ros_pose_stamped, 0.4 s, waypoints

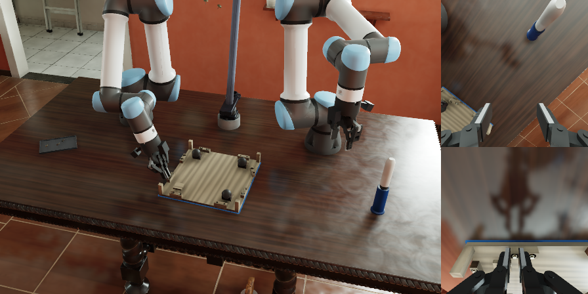R 465 -132 46, 3 37 -93, -100 7 0, 11. L 469 469 296, -1 0 -100, 77 64 -1, 63. Camera 1724 401 1075, -80 -20 -56, -25 97 1
right_pose: {position: {x: 0.4653, y: -0.1321, z: 0.0465}, orientation: {x: -0.671, y: 0.717, z: 0.128, w: 0.140}}
right_gripper: {position: 0.0113}
left_pose: {position: {x: 0.4691, y: 0.4687, z: 0.2955}, orientation: {x: -0.424, y: -0.906, z: 0.001, w: 0.004}}
left_gripper: {position: 0.0627}

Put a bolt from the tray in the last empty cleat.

right_pose: {position: {x: 0.4645, y: -0.1355, z: 0.0667}, orientation: {x: -0.663, y: 0.727, z: 0.121, w: 0.134}}
left_pose: {position: {x: 0.4691, y: 0.4687, z: 0.2956}, orientation: {x: -0.424, y: -0.906, z: 0.001, w: 0.004}}
